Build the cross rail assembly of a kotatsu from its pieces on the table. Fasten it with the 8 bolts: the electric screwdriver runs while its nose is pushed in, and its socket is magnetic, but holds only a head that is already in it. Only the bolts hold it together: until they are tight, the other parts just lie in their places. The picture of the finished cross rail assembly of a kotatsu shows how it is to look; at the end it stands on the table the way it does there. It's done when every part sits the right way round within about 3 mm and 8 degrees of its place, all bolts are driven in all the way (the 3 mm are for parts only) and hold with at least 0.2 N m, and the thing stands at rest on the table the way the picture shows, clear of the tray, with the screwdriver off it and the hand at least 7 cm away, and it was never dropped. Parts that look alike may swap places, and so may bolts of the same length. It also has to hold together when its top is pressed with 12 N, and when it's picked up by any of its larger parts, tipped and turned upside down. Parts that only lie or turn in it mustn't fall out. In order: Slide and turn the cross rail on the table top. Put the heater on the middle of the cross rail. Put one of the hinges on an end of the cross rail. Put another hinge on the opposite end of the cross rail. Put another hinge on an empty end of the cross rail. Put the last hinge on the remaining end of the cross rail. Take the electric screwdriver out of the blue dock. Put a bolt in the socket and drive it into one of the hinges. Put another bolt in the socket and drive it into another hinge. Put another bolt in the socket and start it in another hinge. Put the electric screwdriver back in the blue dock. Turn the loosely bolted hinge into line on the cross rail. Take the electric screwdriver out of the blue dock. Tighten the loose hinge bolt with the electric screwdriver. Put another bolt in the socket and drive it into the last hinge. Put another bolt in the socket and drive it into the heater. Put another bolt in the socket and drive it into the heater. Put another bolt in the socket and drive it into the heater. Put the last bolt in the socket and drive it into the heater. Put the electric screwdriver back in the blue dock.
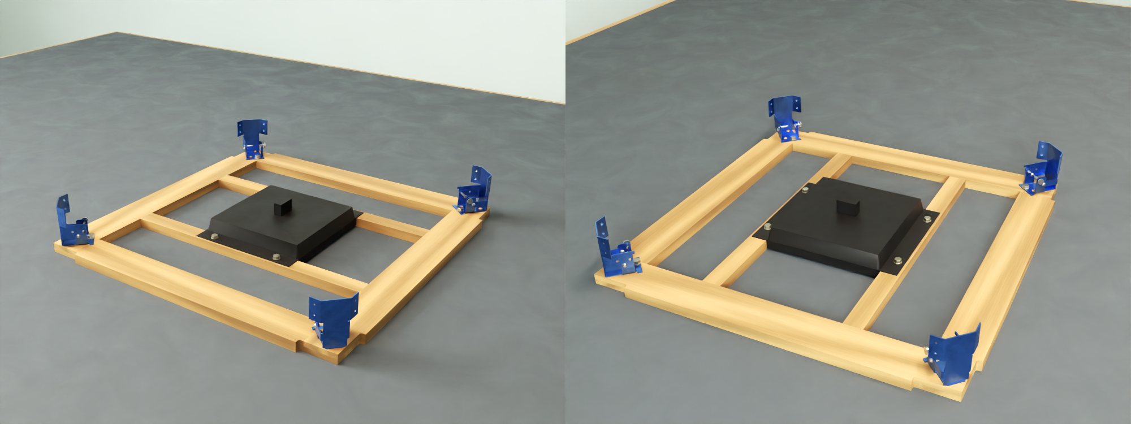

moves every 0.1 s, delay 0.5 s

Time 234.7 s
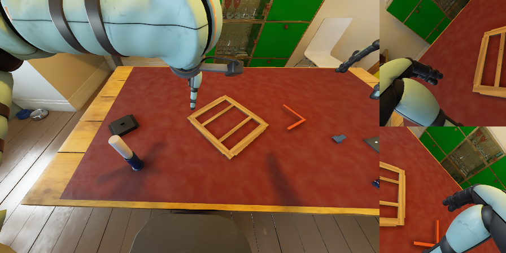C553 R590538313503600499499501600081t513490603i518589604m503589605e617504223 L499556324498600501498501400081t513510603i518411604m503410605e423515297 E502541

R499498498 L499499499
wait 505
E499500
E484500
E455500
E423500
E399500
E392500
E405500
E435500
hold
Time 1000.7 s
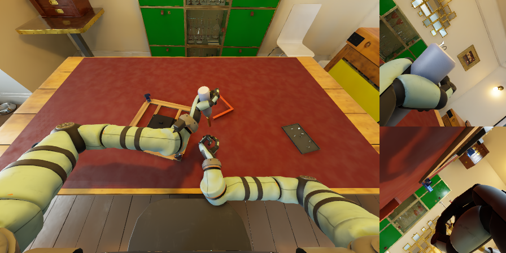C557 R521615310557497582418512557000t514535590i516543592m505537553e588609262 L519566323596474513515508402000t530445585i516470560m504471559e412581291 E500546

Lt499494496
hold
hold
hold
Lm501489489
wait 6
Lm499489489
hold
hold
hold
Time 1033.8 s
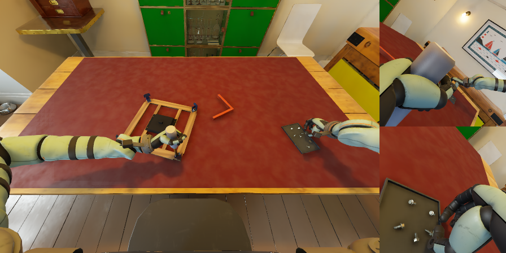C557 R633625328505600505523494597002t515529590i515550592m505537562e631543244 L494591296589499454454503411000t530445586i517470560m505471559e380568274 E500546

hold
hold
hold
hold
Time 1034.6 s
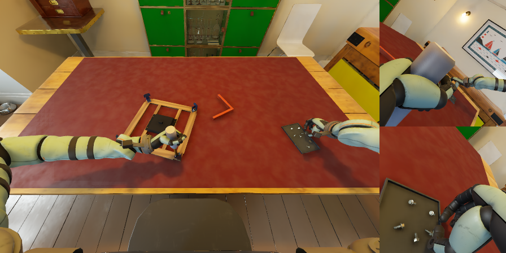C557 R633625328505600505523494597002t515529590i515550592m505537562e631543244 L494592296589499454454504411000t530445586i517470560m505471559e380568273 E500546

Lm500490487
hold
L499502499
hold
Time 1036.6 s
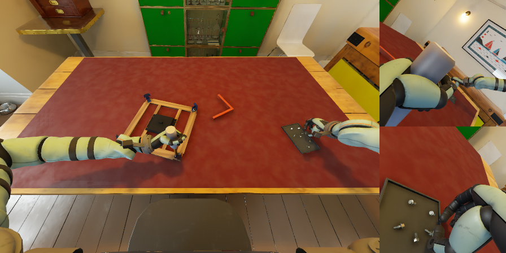C557 R633625328505600505523494597002t515529590i515550592m505537562e631543244 L494592296589499454454504411000t531445586i517470560m504471559e380570273 E500546

hold
hold
Lm500490487
hold
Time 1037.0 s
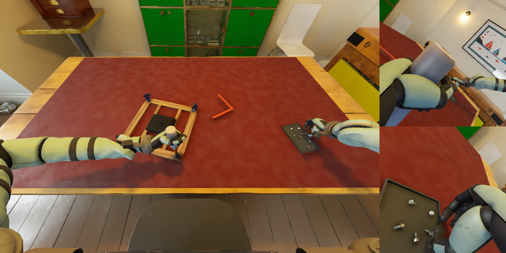C557 R633625328505600505523494597002t515529590i515550592m505537562e631543244 L494592296589499454454504411000t531445586i517470560m504471559e380570273 E500546

hold
hold
Lt497494496
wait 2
Lt498494497
hold
Lt498495497
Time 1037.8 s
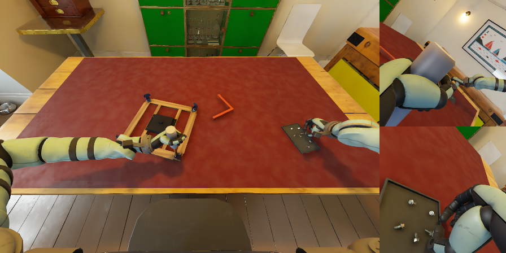C557 R633625328505600505523494597002t515529590i515550592m505537562e631543244 L494592296589499454454504411000t531445585i517470560m505471559e380570273 E500546

hold
Lt498495497
hold
hold
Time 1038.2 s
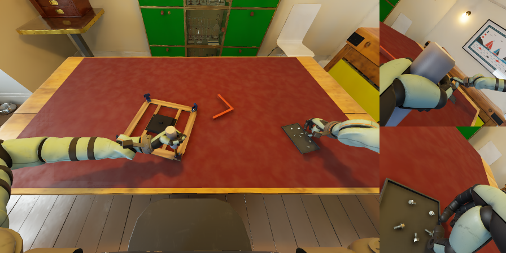C557 R633625328505600505523494597002t515529590i515550592m505537562e631543244 L494592296589499454454503411000t530444585i516470560m505471559e380570273 E500546

hold
L499501499i501492485
L500497499t498496497m500489488
L500494499
L500492499
L500488499t498496498
L499482499
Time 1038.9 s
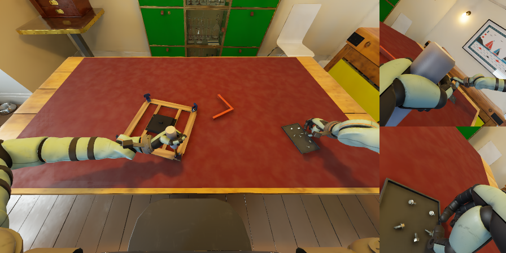C557 R633625328505600505523494597002t515529590i515550592m505537562e631543244 L494592296589499454454503411000t530444585i516470560m505471559e380570272 E500546

L499479498
L499472498
L499468498
L499474498
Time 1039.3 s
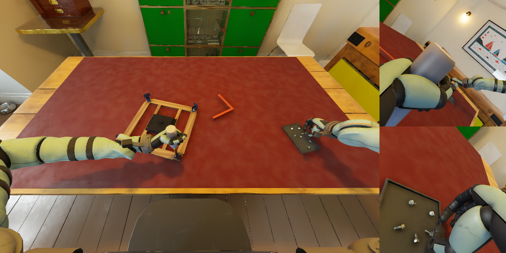C557 R633625328505600505523494597002t515529590i515550592m505537562e631543244 L494589296589498454454503411000t530445585i516470560m504471559e380569272 E500546

L500484498
L500492499i502492486
hold
Lt499496498
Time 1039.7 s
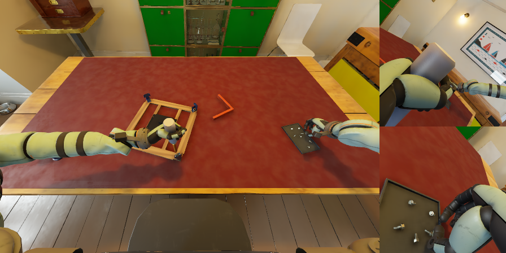C557 R633625328505600505523494597002t515529590i515550592m505537562e631543244 L494577296589498454454504411000t530445586i516470560m504471559e378563272 E500546

hold
L499498498
hold
hold
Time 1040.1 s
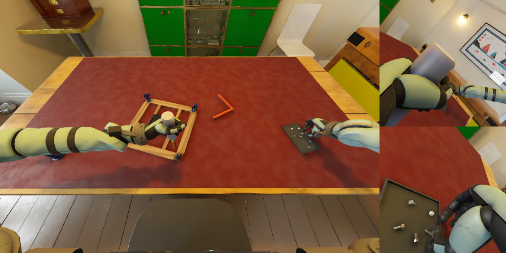C557 R633625328505600505523494597002t515529590i515550592m505537562e631543244 L494574296589498454454504411000t530445586i516470560m504471559e377561271 E500546

hold
hold
hold
hold
Lt498496497
hold
hold
Li502492486
hold
Lm500489489
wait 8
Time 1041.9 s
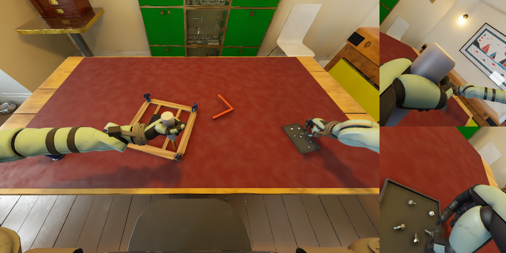C557 R633625328505600505523494597002t515529590i515550592m505537562e631543244 L494574295589498454454504411000t530445585i517470560m505471559e377561271 E500546

hold
hold
hold
Lm501489488
hold
hold
hold
hold
Lt499497498
Lm500490488
hold
Lm499490488
hold
hold
hold
hold
Lt498496498
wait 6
Lm501490488
hold
hold
hold
hold
Lt499495497
hold
hold
Lm500490488
hold
hold
hold
Lm499490488
hold
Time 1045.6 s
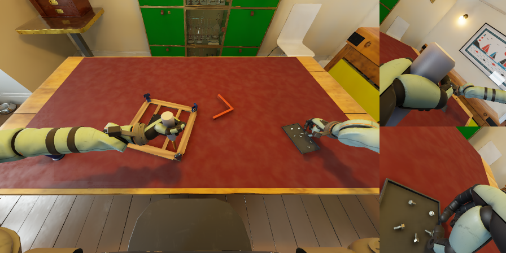C557 R633625328505600505523494597002t515529590i515550592m505537562e631543244 L494574295589498454454504411000t531445585i517470560m504471559e377562271 E500546

hold
hold
Lt498496498
hold
hold
hold
Lm501490488
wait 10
Lm499490488
hold
hold
hold
hold
hold
hold
Lm501490488
Li501492486
hold
Lt498496498
hold
hold
hold
hold
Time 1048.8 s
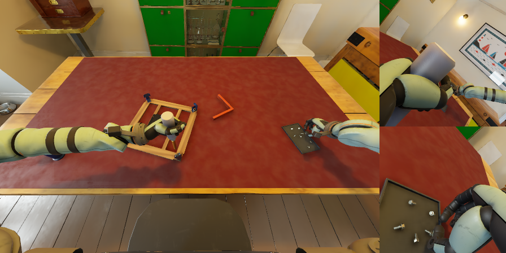C557 R633625328505600505523494597002t515529590i515550592m505537562e631543244 L494574295589498454454504411000t530445586i516470560m504471559e377562271 E500546

Li502492486
hold
hold
hold
hold
Lt498495497m500490488
hold
hold
hold
hold
hold
Lm499490488
hold
hold
hold
hold
hold
Lm500490488
hold
Lm501489488
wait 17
Lt498495496
hold
Lm499490488
hold
hold
Lt499496498
hold
hold
Lm501490488
hold
Lt498496498
hold
hold
hold
hold
hold
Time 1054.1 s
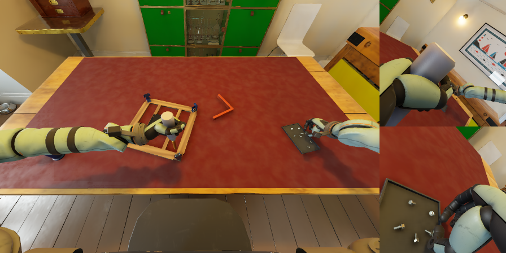C557 R633625328505600505523494597002t515529590i515550592m505537562e631543244 L494574295589498454454504411000t530445585i517470560m505471559e377562271 E500546

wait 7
Lt499497498
hold
hold
Lm499489488
hold
R499499499 Lt498496498
R499501498500498500500
R499504497500496500500
R499507497500495500500
R500508497500494500500 Lm501490488
R500506498
R499504498
R499503498
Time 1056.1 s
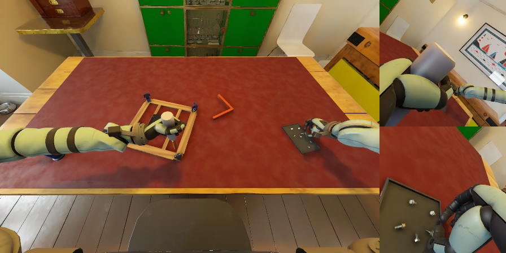C557 R633626327504600505521494598002t515529590i515550592m505537562e631544244 L494574295589498454454504411000t530445586i517470560m504471559e377561271 E500546

R499501499
R499500499
R499499499
hold
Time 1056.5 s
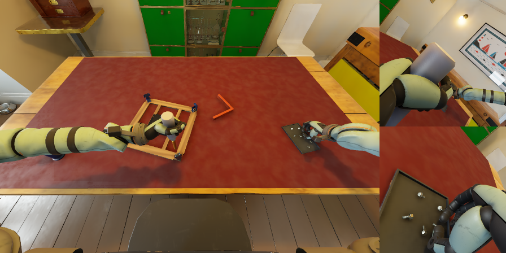C557 R633630327504600505515494599002t515529590i515550592m505537562e631546245 L494574295589498454454504411000t530445586i517470560m505471559e377561271 E500546

hold
Rt500499501
hold
hold
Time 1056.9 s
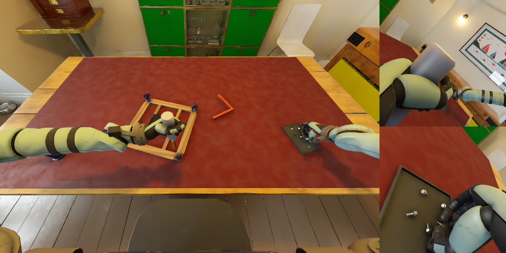C557 R633631327504600505515494599002t515529590i515550592m505537562e631547245 L494574295589498454454504411000t530445586i517470560m505471559e377562271 E500546

hold
hold
Lt499495497
hold
hold
Rt500499501
Lm499489488
Rt500499502
hold
hold
hold
hold
Lt498496498m501490488
Rt500498501
Li502492487
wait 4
Rt500498500
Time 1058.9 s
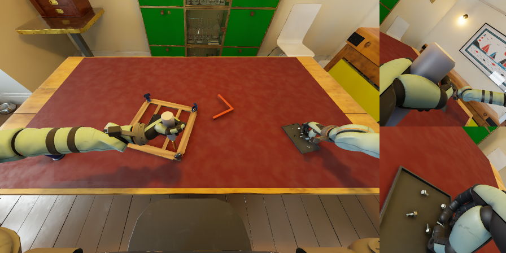C557 R633631327504600505515494599002t515529590i515550592m505537562e631547245 L494574295589498454454504411000t530445586i517470560m505471559e377561272 E500546

hold
hold
Rt500498501
hold
Li502492486
hold
hold
Lm499489488
Lt498495497
hold
Rt500498502
hold
Li501492486
hold
Lm501490488
hold
hold
Li502492486
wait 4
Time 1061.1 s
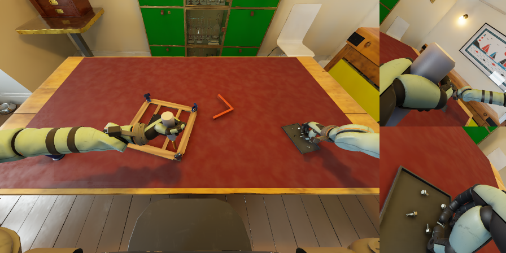C557 R633631327504600505515494599002t515529591i515550592m505537562e631547245 L494574295589498454454504411000t530445586i516470560m505471559e377561271 E500546

Rt500499501
R500500499
Rt500499500 Lt498496497
Rt500503499i500497499m500500499
Rt501505498i501495498m500500497
hold
Rt501504498i501496498m500500497
Rt500501500i500498500m500500497 Lt498496498m500489488
Rt500501500
Rt500502500i500498500m500500497
Rt500503499i500497499
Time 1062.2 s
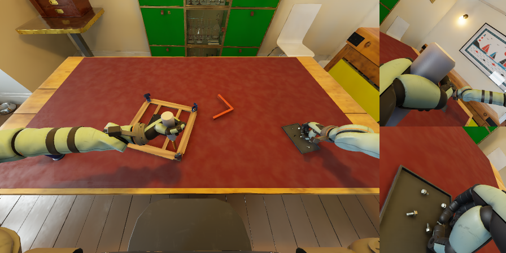C557 R633631327504600505515494599000t515532589i516547591m505537560e631547245 L494574296589498454454504411000t530445585i516470560m505471559e377562272 E500546

Rt500504499m500500498
Rm500500498
Ri501496498m500500498
R499499499m500501498 Lm499490488
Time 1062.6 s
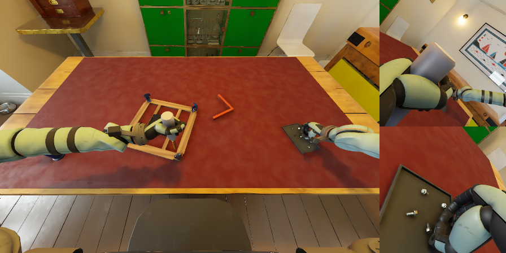C557 R633631327504600505515494599000t515534589i516545590m505537557e631547245 L494574295589498454454504411000t530445585i516470560m505471559e377561271 E500546

Rt500504498
R499498499
R499495499
R499489498 Lt499496498
R499482498
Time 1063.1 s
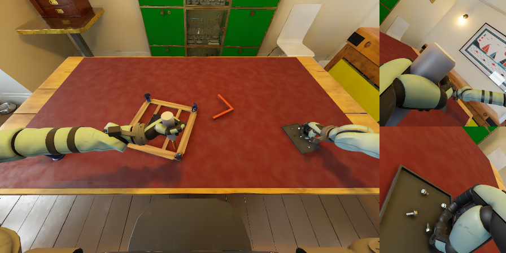C557 R633631327504600505515494599000t515534589i516545591m505537554e631547245 L494574295589498454454504411000t530445585i516470560m505471559e377561271 E500546

R497477499500499499500 Lm501489488
R486476499502497496500
R473478498504494491500
R461485497505491485500e500496498
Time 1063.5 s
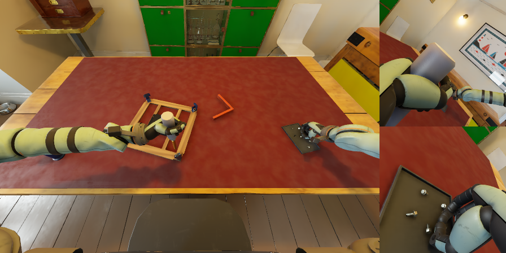C557 R633630327504600505515494599000t515534589i516545591m505538553e631545244 L494574295589498454454504411000t530445585i516470560m504471559e377561271 E500546

R452491497507489482500
R447494498509488481500 L503497502
R447495498509488481500 L508495506501501500500
R447495498508488481500t501504498 L517491512502501500500
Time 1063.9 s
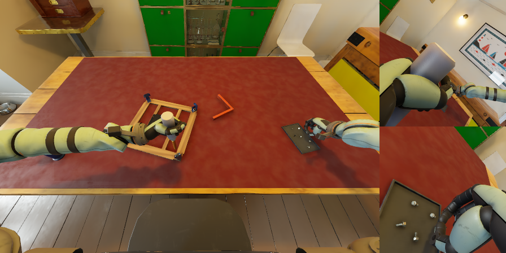C557 R629621327509599507512492599000t515534589i516545591m505538553e631539242 L494574295589498454454504411000t530445586i516470560m505471559e377562271 E500546

R447496498508488481500 L526488517502501500500
R446497498508488481500 L533486520503502500500
R446497499508488481500e486549522 L537484522503502500500
R446496499508488480500 L538482524503502500500
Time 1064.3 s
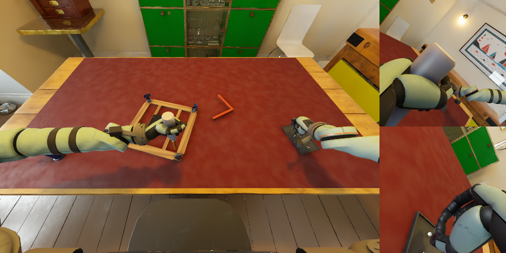C557 R608618326533592522491479597000t515534589i516545591m505538553e631546244 L495574297589498454454504411000t530445586i517470560m505471559e379562274 E500546

R447495498508488480500 L537481525503502500500
R447494497508488480500e474540524 L536479524504501500500
R448495498509488481500 L535481523504501500500
R449496498509488481500 L527491518502501500500
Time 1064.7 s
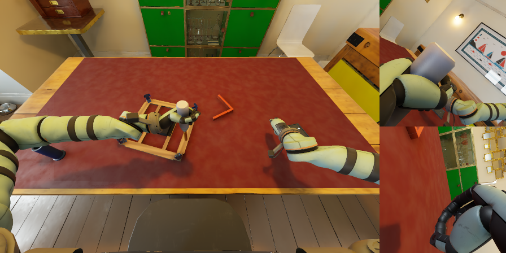C557 R585616325551575541467473590000t515534589i516545591m505538553e628565251 L508569305587499450451507413000t530445586i517470560m505471559e391562286 E500546

R449496498508488481500e468523526 L518502513502500500500m499490488
R449496499508488481500 L509509508
R450496499508488481500 L502510503
R454495498507489482500e470507525 L499506500
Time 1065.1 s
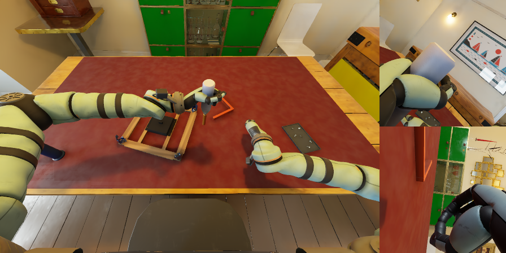C557 R561614324562551560443476579000t515534589i516544590m505538553e616583260 L524561316585500447447512416000t530445586i517470560m505471559e408553298 E500546

R461494498506491485500
R476492498504494491500i500497499
R490490498501497497500
R497492498 Lm501490488
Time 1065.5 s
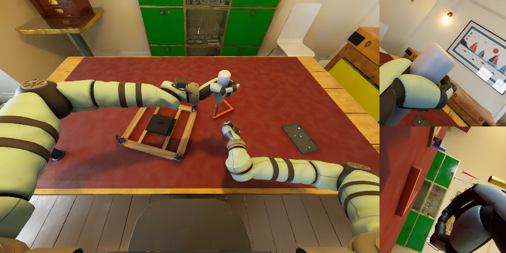C557 R539613324561523576425486564000t515535589i516544590m505538553e601593271 L531563321584501446446514417000t530445586i517470560m504471559e415554301 E500546

Rt501504498
Rt501505498i501496498
hold
hold
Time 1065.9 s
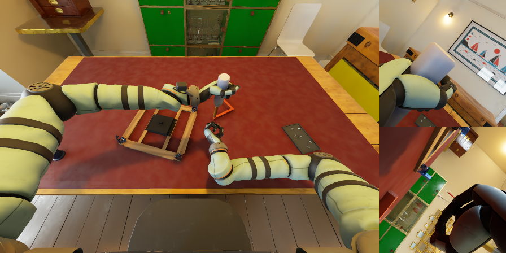C557 R525610323554506584416496555000t515535589i516544591m505538553e594594277 L531564322584501446447514417000t530445586i517470560m504471559e415555300 E500546

hold
R500498499
Lt498495497
hold
